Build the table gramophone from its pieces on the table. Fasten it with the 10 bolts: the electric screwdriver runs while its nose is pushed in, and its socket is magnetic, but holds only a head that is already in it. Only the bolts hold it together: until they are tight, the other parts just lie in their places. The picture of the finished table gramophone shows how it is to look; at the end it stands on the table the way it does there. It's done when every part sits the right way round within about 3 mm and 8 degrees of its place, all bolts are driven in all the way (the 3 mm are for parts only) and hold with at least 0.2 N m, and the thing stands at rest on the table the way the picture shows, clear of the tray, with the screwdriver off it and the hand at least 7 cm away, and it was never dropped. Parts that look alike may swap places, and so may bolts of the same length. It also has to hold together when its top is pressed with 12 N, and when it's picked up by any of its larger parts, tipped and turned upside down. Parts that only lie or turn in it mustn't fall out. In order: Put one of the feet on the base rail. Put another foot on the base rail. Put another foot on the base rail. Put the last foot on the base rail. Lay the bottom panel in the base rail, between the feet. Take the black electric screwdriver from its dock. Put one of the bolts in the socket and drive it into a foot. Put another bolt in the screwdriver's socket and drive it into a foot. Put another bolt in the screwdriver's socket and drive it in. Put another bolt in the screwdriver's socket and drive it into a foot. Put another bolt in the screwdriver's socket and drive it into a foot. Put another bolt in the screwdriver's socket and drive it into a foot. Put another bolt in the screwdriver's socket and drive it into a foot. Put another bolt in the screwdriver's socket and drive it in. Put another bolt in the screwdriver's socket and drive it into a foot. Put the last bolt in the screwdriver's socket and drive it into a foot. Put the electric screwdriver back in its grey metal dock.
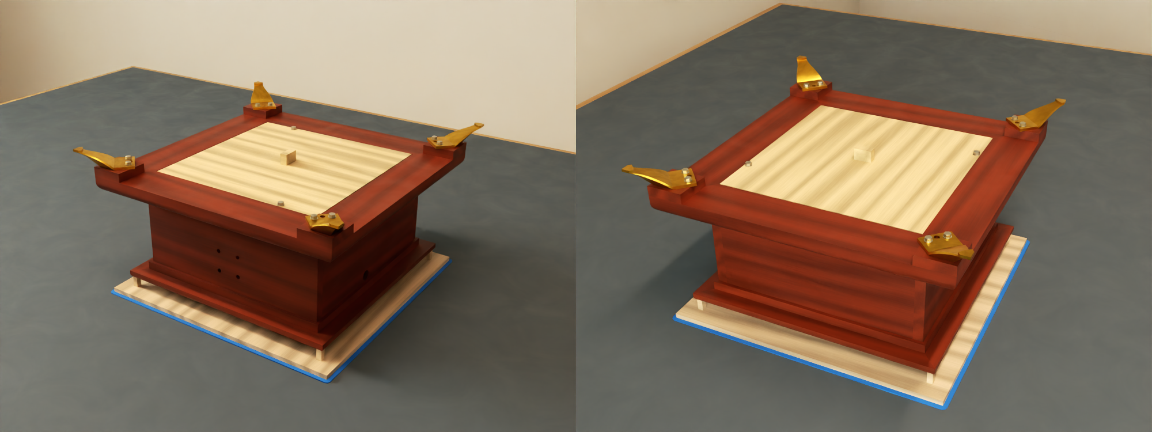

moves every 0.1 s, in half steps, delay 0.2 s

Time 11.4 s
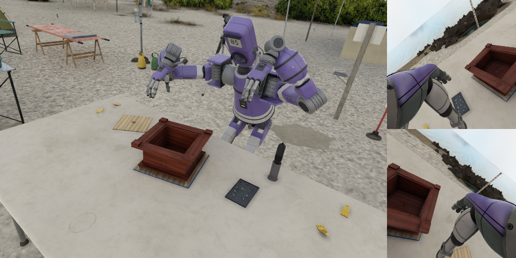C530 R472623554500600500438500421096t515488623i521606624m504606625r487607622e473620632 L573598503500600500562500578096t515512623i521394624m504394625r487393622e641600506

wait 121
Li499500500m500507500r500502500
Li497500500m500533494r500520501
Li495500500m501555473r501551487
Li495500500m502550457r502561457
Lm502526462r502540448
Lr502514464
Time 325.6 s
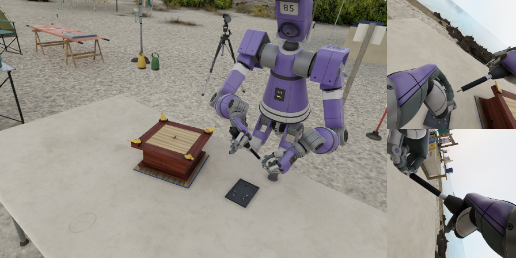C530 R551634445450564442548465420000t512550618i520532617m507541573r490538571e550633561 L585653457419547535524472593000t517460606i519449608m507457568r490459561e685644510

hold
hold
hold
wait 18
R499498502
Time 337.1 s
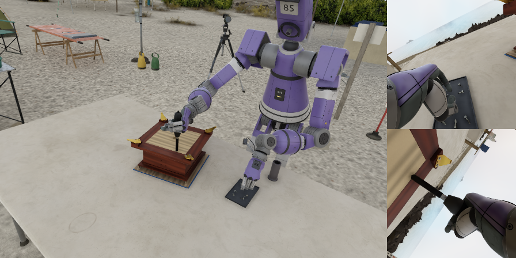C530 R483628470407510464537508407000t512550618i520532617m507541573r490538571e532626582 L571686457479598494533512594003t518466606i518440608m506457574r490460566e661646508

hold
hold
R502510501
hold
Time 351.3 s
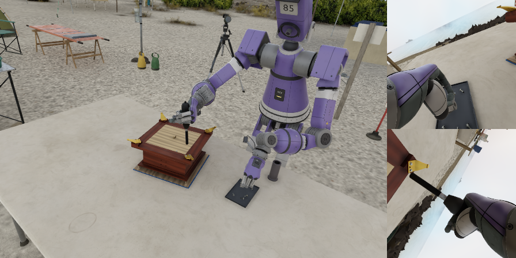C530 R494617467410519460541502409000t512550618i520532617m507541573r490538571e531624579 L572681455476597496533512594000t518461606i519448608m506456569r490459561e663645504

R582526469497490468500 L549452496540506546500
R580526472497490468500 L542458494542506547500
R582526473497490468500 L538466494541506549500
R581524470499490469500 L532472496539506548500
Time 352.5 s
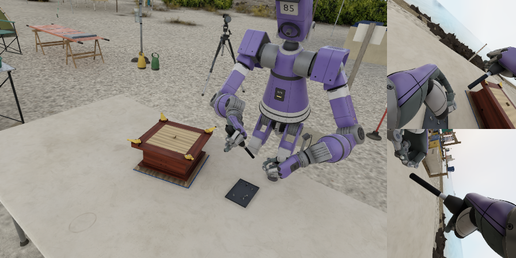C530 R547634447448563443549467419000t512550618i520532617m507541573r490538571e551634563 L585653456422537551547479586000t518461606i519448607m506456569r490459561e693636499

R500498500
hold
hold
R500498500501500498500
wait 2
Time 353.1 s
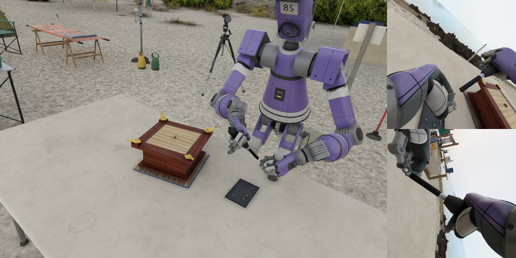C530 R550634446450564442549466420000t512550618i520532617m507541573r490538571e551634562 L583652456422537551547479586000t518461606i519448607m506456569r490459561e692636498

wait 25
L499500502498498499500
L499500502496494500500
L498498503493492500500
L496498502487488499500
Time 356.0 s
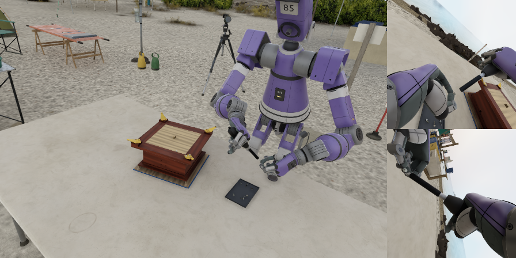C530 R550634446450565442548466420000t512550618i520532617m507541573r490538571e551634562 L583652457422537550546480587000t518461606i519448607m506456569r490459561e692637499

L496498502484484500500
L498496503484484500500
L498496503484486500500
L499498502488490500500
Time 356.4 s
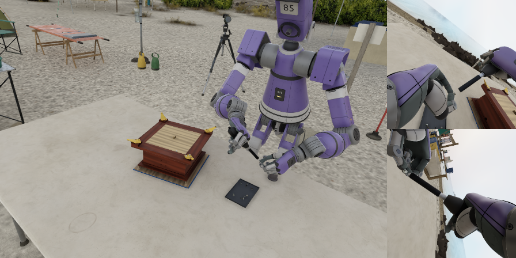C530 R550634446450565442548466420000t512550618i520532617m507541573r490538571e551634562 L582652457417542538537489592000t518461606i519448607m506456569r490459561e692639503

L501498498493492500500
hold
hold
hold
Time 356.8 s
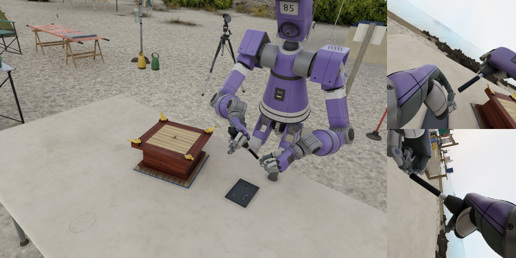C530 R550634446450565442548466420000t512550618i520532617m507541573r490538571e551634562 L582651456415544529530496595000t518461606i519448607m506456569r490459561e690642510

hold
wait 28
L499500502
L496496502
L495494504503502499500
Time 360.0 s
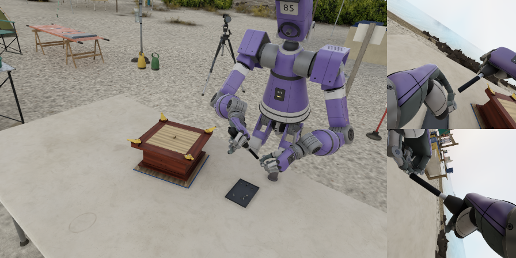C530 R550634446450565442548466420000t512550618i520532617m507541573r490538571e551634562 L582651456415544528530496595000t518461606i519448607m506456569r490459561e690642510

L494492503
L495494501
L495496501
L496496500
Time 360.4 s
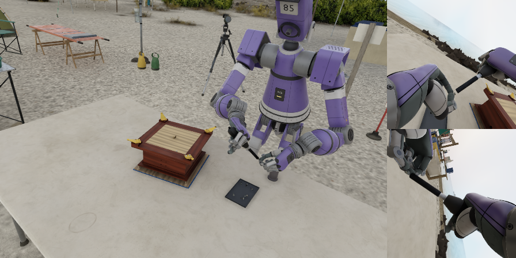C530 R550634446450565442548466420000t512550618i520532617m507541573r490538571e551634562 L581651457415544530531495595000t518461606i519448607m506456569r490459561e690642509

hold
L499498497
L498498499
L497500501
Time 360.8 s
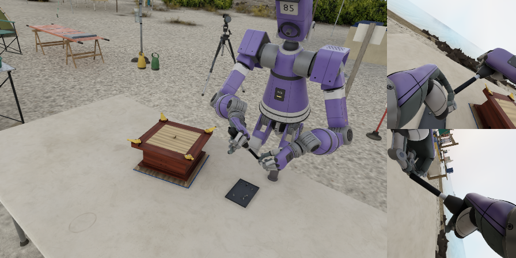C530 R550634446450565442548466420000t512550618i520532617m507541573r490538571e551634562 L580650457415544530531495595000t518461606i519448607m506456569r490459561e689642509

L498500499
L499498497
hold
L497502501
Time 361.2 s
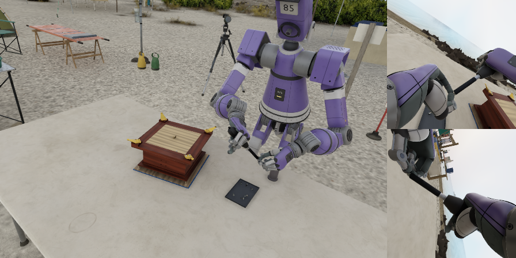C530 R549634446450565442549466420000t512550618i520532617m507541573r490538571e551634562 L580650457415544530531495595000t518461606i519448607m506456569r490459561e688643509

L498500499
L501498498
L502498501504496498500
L500500504508492493500
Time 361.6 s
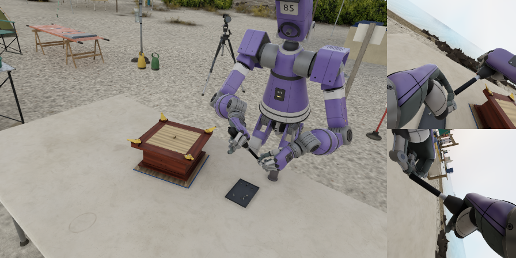C530 R549634446450565442549466420000t512550618i520532617m507541573r490538571e551634562 L580650456415544530531495595000t517461606i519448607m506456569r490459561e688642509

L500500504512488491500
L501498503512486491500
L501498503510488490500
L499498502509490492500
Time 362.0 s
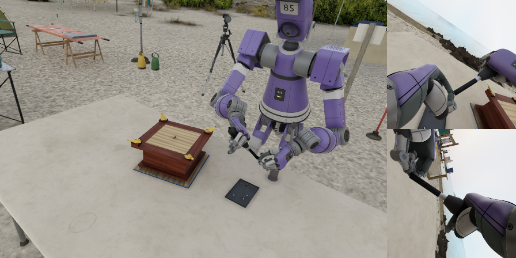C530 R550634446450565442549466420000t512550618i520532617m507541573r490538571e551634562 L580649457416546528525488596000t518461606i519448607m506456569r490459561e685644511

L499500502507494495500
hold
L504504500
L509510500
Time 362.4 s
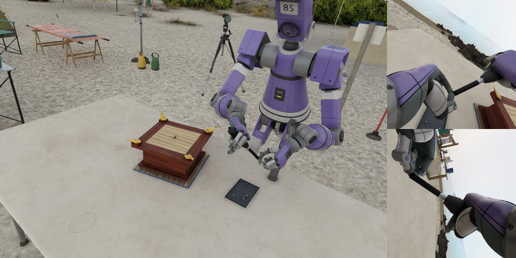C530 R550634446450565442549466420000t512550618i520532617m507541573r490538571e551634562 L580649457416549525517480596000t518461606i519448607m506456569r490459561e681646513

L513514501
L513512501
L512510500
L509510500t500499500
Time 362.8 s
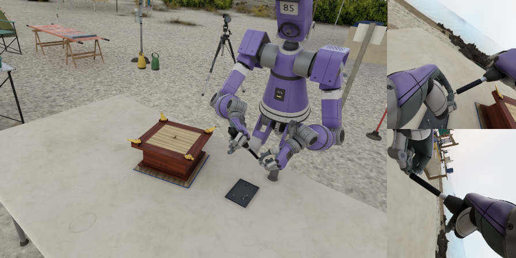C530 R550634446450565442549466420000t512550618i520532617m507541573r490538571e551634562 L582651457417549525517480596000t518461606i519448607m506456569r490459561e683645513

Li500501500
hold
L500500500
Lt500498499i500502499
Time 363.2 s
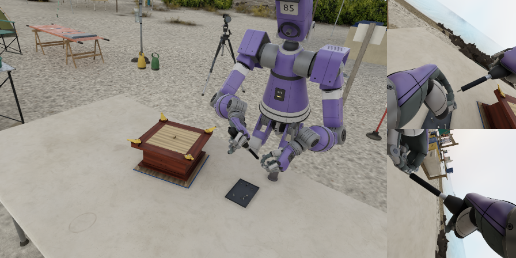C530 R550634446450565442548466420000t512550618i520532617m507541573r490538571e551634562 L584653457417549525517480596000t518460606i519449607m506456569r490459561e685645514

hold
hold
hold
hold
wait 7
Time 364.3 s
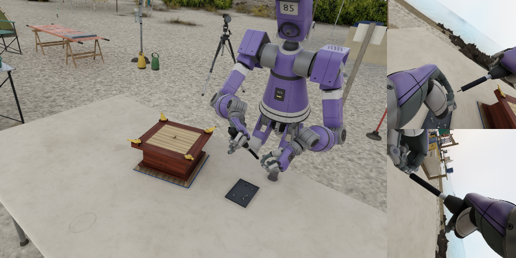C530 R550634446450565442548466420000t512550618i520532617m507541573r490538571e551634562 L583653457417549525517480596000t518460606i519449607m507456568r490459561e685645514

hold
hold
hold
hold
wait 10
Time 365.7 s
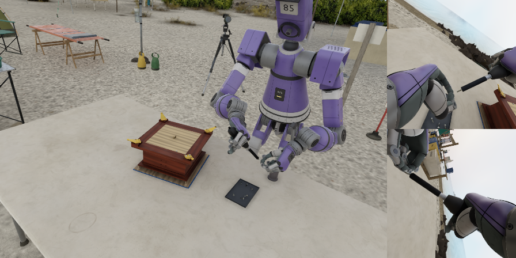C530 R550634446450565442548466420000t512550618i520532617m507541573r490538571e551634562 L583653457417549525517480596000t518460606i519449607m507456568r490459561e685645514

R494498503 L500502500499500497500i500501499
R479494509499502497500 L497504501496504491500t500501500i500497500m500500502r500501502e500496484
R458488517498504496500 L495510501490508481500t500505501i499493501m500501504r500501504
R435482525496504495500 L494516503485514470500t500506501i499491501m500501504r500501505
R418478531496506495500 L492520502481518464500m500501503
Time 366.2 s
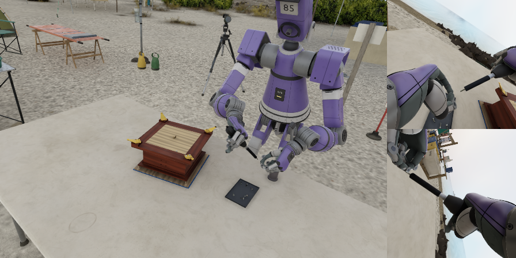C530 R546634447450565442547465419000t512550618i520532617m507541573r490538571e550633563 L583654457419554526518481597000t518460606i519448607m507456570r490459562e685645513

R406478532498508496500 L491526504479522460500m500500502
R403480532499510497500 L491530504474528460500
R402482534500510500500 L493532505475534463500
R404484535501510503500 L494532506477536468500
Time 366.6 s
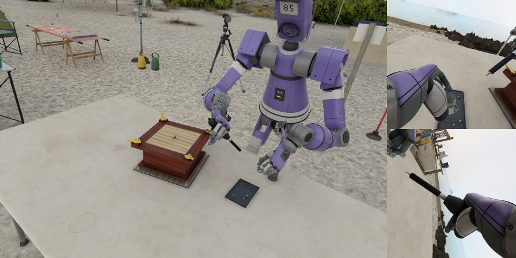C530 R528630453449564443542461418000t512550618i520532617m507541573r490538571e541630570 L582660458441577526528489595002t518466607i518440608m507457574r490460566e682643505

R401486536503512506500 L493532508478540474500
R400486535504514509500 L493532505479546476500
R403486532506516513500 L493532505482550483500
R405486533509516517500 L495532504484552488500
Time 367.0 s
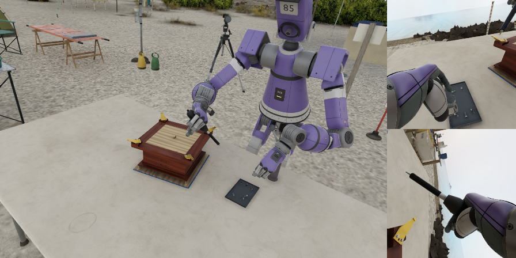C530 R509627460443563447537463415000t512550618i520532617m507541573r490538571e532625577 L582667459465591524549496587003t518466607i518440608m507457574r490460566e680639495

R407484534510516519500 L495528504488554493500
R408486533510518522500 L495526501490554497500
R411488530513520526500 L495526501491554500500
R408488533515520530500 L496526502492554502500
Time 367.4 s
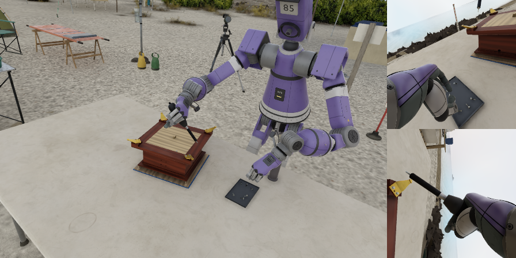C530 R485623469428557459530473409000t512550618i520532617m507541573r490538571e527619580 L581675460485596522582499558003t518466607i518440608m507457574r490460566e679634488

R407486534515520534500 L496526502494554506500
R404486535516522537500 L496524502495554509500
R404488531518522540500 L499524502494554510500
R411490527518520540500 L499522502496552511500
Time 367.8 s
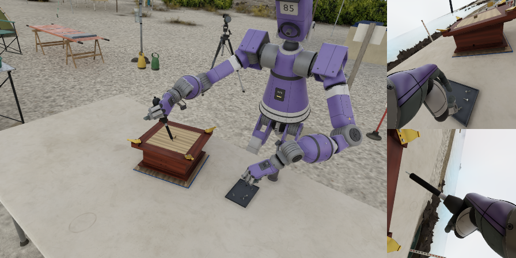C530 R463620476412541477521489403000t512550618i520532617m507541573r490538571e524615580 L580681460492597521598504521003t518466607i518440608m507457574r490460566e677629482

R418494527518520538500 L499520502496546511500
R435498521513516530500 L498516503497538510500
R466510511506510517500 L499512502497526505500
R485516505504504509500 L499506502499516502500
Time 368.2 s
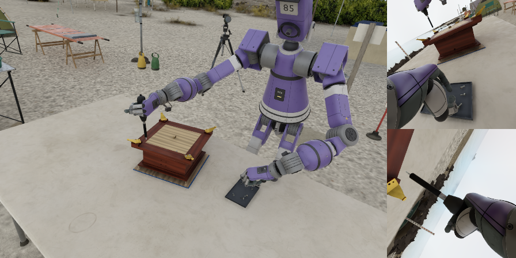C530 R444617483401515495506506400000t512550618i520532617m507541573r490538571e524614575 L580685461491598520598512485003t518466607i518440608m507457574r490460566e671628480

hold
hold
R503500499
R503500499499500497500
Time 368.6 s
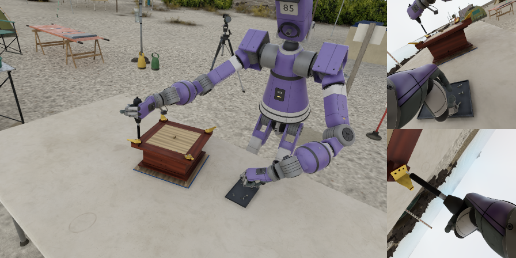C530 R440619485400509498503509400000t512550618i520532617m507541573r490538571e526615572 L579686461492598520596514475003t518466607i518440608m507457574r490460566e667628479

R500500500
hold
hold
hold
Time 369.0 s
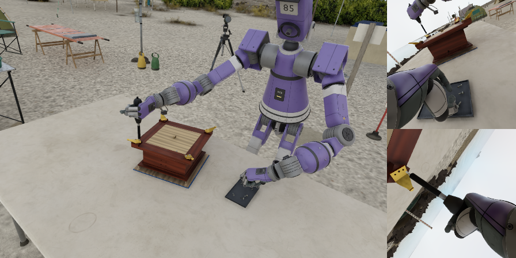C530 R440620484400509498503508400000t512550618i520532617m507541573r490538571e526615572 L579686461492598520596513475003t518466607i518440608m507457574r490460566e667628479

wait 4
R500502500i502492495
R500506500
R500508500
R498508499i502490494
